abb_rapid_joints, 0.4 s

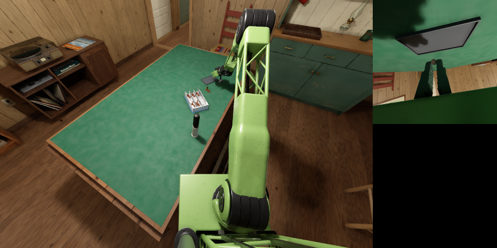R joints 8 58 88 107 27 41, 1112 -48 55, 66 35 -67, -51 86 -6, 10. Torso joints 631. Base. Head 0 54. Camera 13 195 783, 59 0 -81, 0 -100 0
MoveAbsJ [8.4,58.3,88.2,106.8,27.3,41.2], vmax, fine, tool0;
g_MoveTo 10.4;
Set_torso [631.2];
Set_base [0.0,0.0,0.0];
Set_head [-0.1,54.1];

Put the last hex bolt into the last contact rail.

MoveAbsJ [8.4,57.9,85.2,74.0,30.8,58.3], vmax, fine, tool0;
g_MoveTo 0.0;
Set_base [0.2,-0.2,0.0];
